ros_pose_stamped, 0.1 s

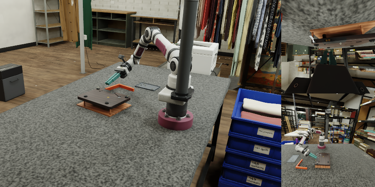R 444 -111 98, 29 85 -43, -92 38 13, 6. Camera -286 1144 587, 36 -86 -36, -92 -40 4
pose: {position: {x: 0.4438, y: -0.1111, z: 0.0983}, orientation: {x: -0.439, y: 0.722, z: 0.342, w: 0.411}}
gripper: {position: 0.0064}

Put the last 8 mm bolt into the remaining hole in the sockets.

pose: {position: {x: 0.4501, y: -0.0923, z: 0.0833}, orientation: {x: -0.458, y: 0.680, z: 0.344, w: 0.457}}
gripper: {position: 0.0063}
